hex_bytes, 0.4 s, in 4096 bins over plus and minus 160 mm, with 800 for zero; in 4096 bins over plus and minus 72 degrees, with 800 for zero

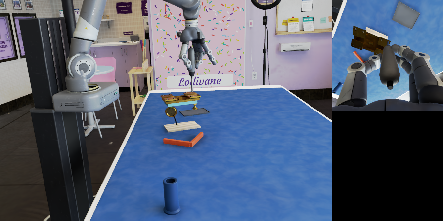R 114 210 1452, 0 100 2, 83 -1 56, 19, tips 0 -20 176, 30 18 177, 0 22 177, -30 108 170. Base. Camera 504, -2 28 96, 100 6 0

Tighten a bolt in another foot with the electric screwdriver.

7FE80480F800800800F94800800800800800800800800800800800800800800800
